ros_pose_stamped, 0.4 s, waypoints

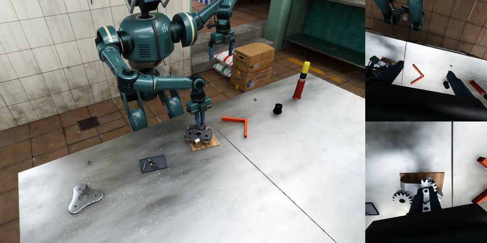R 476 51 65, 17 0 -98, 0 100 0, 16. L 312 276 298, 0 0 -100, 0 100 0, 110. Base. Camera 1256 -461 806, -70 37 -62, 49 87 -3
right_pose: {position: {x: 0.4760, y: 0.0513, z: 0.0646}, orientation: {x: 0.000, y: 0.996, z: -0.002, w: 0.087}}
right_gripper: {position: 0.0156}
left_pose: {position: {x: 0.3119, y: 0.2759, z: 0.2981}, orientation: {x: 0.000, y: -1.000, z: 0.000, w: 0.001}}
left_gripper: {position: 0.1100}
base: {forward: 0.0000, left: 0.0000, turn_left: 0.000}

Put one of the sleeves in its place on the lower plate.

right_pose: {position: {x: 0.4745, y: 0.0509, z: 0.0630}, orientation: {x: 0.000, y: 0.999, z: -0.001, w: 0.039}}
right_gripper: {position: 0.0001}
base: {forward: 0.0001, left: 0.0001, turn_left: 0.000}
